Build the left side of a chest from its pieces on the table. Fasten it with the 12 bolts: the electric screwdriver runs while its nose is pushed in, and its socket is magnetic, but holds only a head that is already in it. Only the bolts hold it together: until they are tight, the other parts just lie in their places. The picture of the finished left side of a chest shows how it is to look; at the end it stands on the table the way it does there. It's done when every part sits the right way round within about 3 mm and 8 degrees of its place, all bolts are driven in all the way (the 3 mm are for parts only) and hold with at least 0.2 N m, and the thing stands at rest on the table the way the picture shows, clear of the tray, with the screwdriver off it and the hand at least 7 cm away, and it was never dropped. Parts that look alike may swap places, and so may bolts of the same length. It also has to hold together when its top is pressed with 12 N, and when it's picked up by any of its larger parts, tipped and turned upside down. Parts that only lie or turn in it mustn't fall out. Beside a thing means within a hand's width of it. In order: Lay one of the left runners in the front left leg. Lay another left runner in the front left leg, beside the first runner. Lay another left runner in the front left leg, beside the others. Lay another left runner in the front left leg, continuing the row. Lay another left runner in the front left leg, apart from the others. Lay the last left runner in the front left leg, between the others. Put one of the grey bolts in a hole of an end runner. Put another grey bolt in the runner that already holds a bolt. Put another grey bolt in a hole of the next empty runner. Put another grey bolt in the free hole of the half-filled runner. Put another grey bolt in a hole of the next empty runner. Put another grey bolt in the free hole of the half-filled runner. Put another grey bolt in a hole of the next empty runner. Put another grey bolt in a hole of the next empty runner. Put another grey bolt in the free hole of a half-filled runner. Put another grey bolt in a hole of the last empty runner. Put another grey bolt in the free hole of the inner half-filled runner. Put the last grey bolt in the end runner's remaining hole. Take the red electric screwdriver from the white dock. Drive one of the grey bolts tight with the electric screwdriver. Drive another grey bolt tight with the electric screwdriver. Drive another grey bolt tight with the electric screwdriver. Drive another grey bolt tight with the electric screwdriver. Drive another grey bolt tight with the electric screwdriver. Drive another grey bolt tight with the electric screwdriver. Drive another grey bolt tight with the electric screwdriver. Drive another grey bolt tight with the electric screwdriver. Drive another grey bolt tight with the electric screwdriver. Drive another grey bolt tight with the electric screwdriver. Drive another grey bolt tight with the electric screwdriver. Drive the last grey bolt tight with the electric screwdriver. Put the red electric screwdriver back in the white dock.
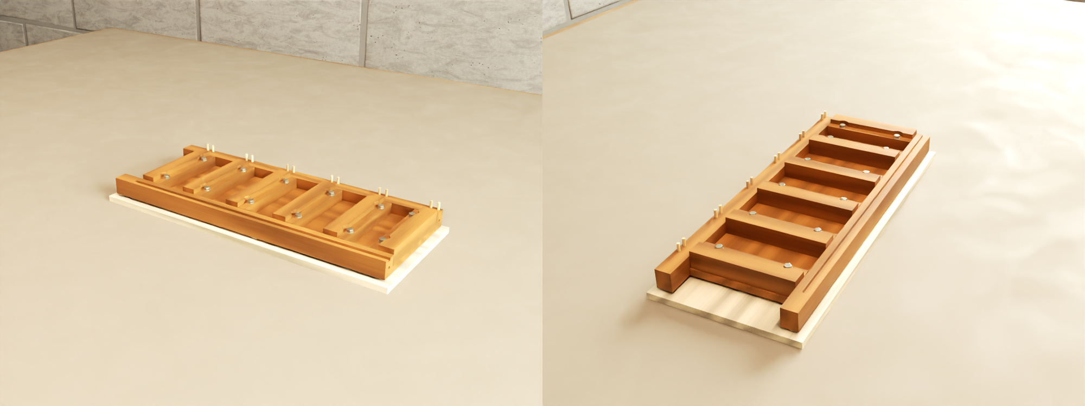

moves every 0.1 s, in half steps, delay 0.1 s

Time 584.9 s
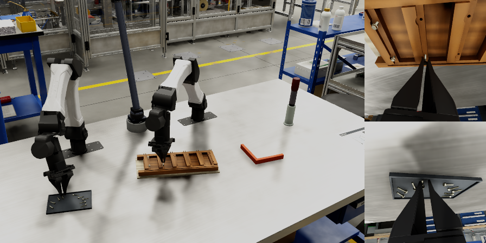C528 R402718507534587464579495561011 L492710549504598482599494488006

L504504497503500499500
L504506497
L505506496
L504504493
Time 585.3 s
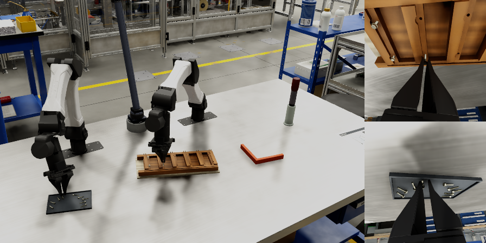C528 R402718507534587464579495561011 L492710549504598483599494488006

L505504491
L502506492
L501508494
L499504497497500501500
